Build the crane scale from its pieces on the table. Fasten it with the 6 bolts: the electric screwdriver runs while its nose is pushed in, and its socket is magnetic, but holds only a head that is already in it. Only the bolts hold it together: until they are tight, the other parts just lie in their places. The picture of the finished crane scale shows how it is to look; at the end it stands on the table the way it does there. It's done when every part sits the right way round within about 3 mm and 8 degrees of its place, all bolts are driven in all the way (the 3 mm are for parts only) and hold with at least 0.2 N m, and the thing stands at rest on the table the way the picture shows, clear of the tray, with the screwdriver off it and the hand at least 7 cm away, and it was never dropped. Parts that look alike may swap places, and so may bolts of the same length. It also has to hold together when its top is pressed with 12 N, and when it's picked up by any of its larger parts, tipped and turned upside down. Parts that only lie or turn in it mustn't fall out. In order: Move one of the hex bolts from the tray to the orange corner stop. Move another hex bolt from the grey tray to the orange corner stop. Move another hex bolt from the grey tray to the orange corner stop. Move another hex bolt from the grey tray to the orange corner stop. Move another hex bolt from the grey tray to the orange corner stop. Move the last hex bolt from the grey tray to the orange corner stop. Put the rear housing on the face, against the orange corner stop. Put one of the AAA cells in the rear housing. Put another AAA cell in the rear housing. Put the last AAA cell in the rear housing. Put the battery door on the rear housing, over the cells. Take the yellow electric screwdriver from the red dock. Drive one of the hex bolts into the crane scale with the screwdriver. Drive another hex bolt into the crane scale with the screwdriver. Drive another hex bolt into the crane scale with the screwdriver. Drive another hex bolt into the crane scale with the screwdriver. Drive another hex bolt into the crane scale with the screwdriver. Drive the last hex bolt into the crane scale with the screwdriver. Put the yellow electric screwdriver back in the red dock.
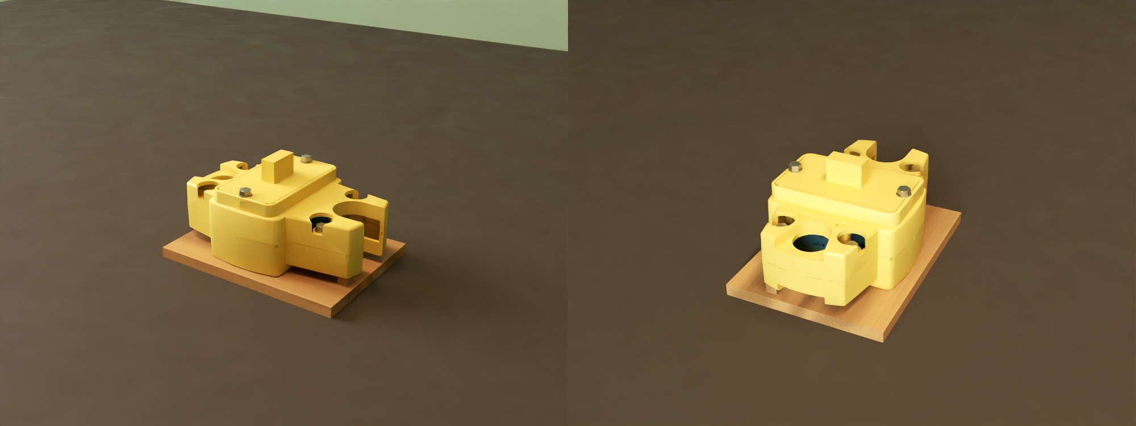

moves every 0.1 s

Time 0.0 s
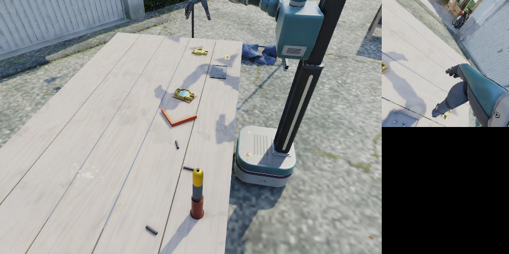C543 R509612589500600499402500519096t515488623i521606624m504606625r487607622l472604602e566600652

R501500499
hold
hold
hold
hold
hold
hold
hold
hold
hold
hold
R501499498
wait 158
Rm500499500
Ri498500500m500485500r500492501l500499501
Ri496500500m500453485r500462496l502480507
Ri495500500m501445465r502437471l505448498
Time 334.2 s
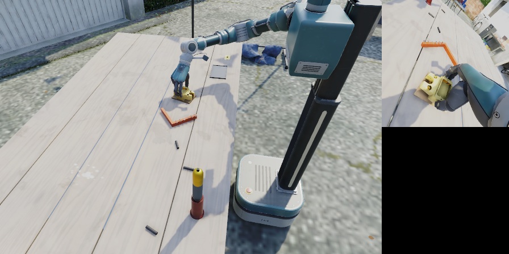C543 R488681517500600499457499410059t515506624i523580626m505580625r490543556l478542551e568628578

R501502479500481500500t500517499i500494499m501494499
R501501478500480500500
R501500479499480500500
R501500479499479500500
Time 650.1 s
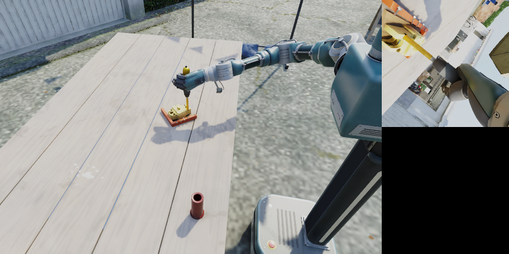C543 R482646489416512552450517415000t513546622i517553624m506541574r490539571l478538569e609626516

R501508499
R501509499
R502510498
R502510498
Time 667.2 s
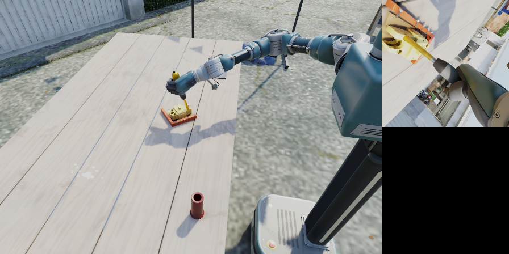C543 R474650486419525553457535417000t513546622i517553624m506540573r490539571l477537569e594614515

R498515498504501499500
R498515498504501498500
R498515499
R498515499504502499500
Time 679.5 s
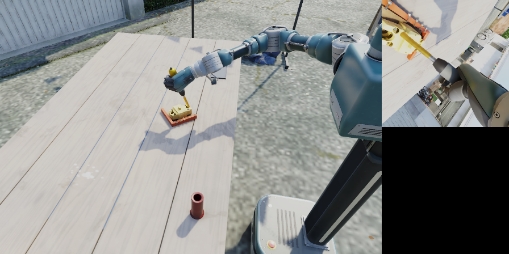C543 R474643484420524555456538419000t513546622i517553624m506540573r490539571l477538569e592609515

R530483499494501513500
R534491498493500514500
R534498498493500515500
R528507498494500512500e533522503
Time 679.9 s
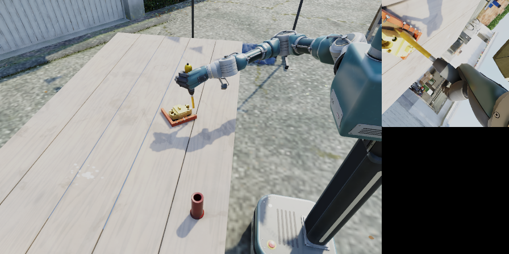C543 R487640483416513553450521416000t513546622i517553624m506540573r490539571l477538569e607616519

R520511499496500509500
R510509500498501506500
R505508499
hold
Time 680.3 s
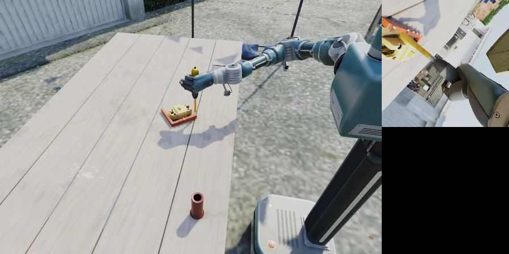C543 R490644483416508553448515416000t513546622i517553624m506540573r490539571l477538569e614623518

R501501498
hold
hold
R501498499
hold
hold
hold
R501499499
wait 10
R500500499
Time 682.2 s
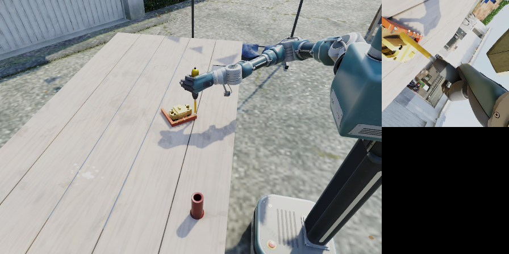C543 R490644483416508554448515416000t513546622i517553624m506540573r490539571l477538569e614624518

R500503499
R500505498
R500505498499499499500
R500504499
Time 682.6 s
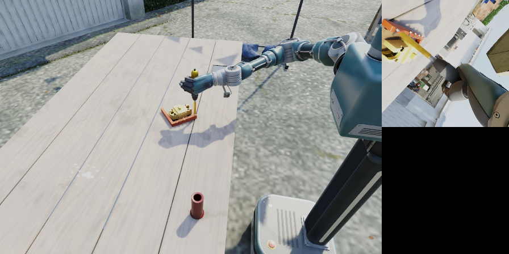C543 R490646483416509553448515416000t513546622i517553624m506540573r490539571l477538569e614625517

R501503500500500499500
hold
R501499498
hold
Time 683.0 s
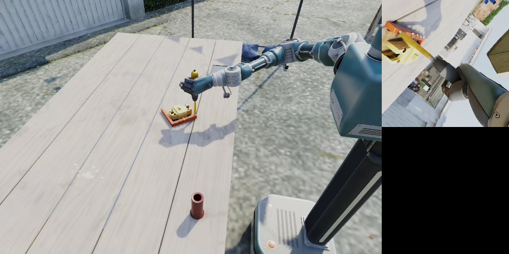C543 R490647483416509553448515416000t513546622i517553624m506540573r490539571l477538569e614625517

hold
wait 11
R501500499
R501502499
R501503499
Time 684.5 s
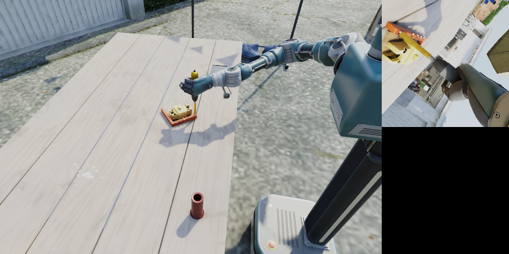C543 R490647483416509553448515416000t513546622i517553624m506540573r490539571l477538569e614625517

R501503498
hold
R501499499
hold
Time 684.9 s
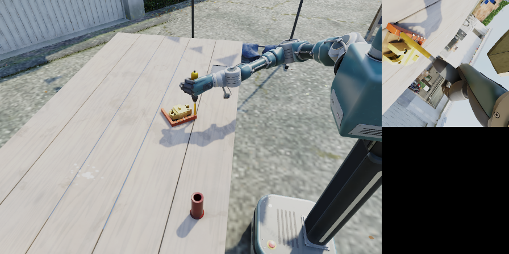C543 R490648483416509553449515416000t513546622i517553624m506540573r490539571l477538569e614625517

hold
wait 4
R501499498
R501499497
R501499496
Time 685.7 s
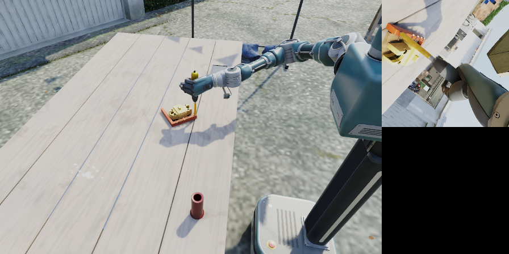C543 R490648483416509553448515416000t513546622i517553624m506540573r490539571l477538569e614626517

R502499496
R502499497
R502499497
R501499497
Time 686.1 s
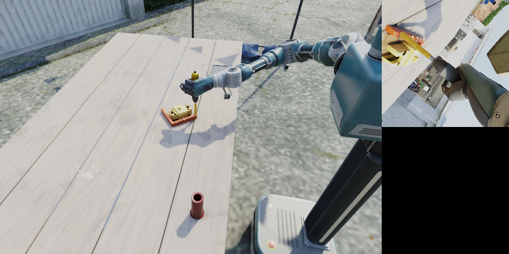C543 R491648482416509553449515416000t513546622i517553624m506540573r490539571l477538569e614626517

R501499496
hold
hold
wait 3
R501497499
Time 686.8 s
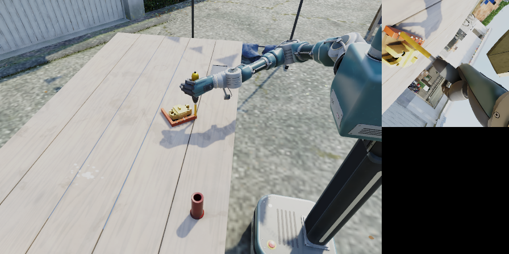C543 R491648482416509553448515416000t513546622i517553624m506540573r490539571l478538569e614626517

R501495499
R501491499
R501488498
R502488499
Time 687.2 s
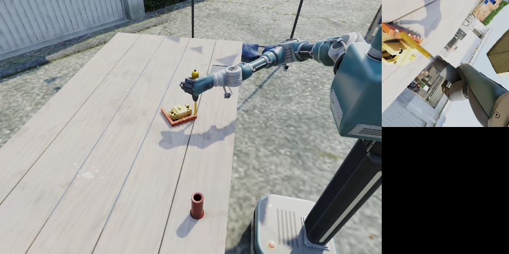C543 R491645482416509553448515416000t513546622i517553624m506540573r490539571l478538569e613625517

R502491499
R501494500
hold
hold
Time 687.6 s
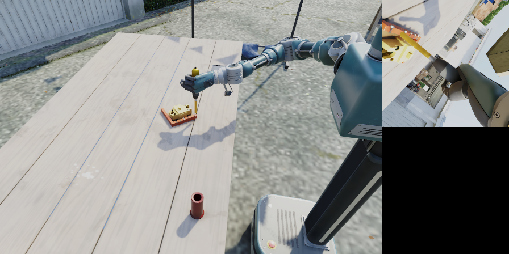C543 R491643482416509553448515416000t513546622i517553624m506540573r490539571l478538569e613623518

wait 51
R501497499
R501494499
R500490497501499499500
R500487493503498499500
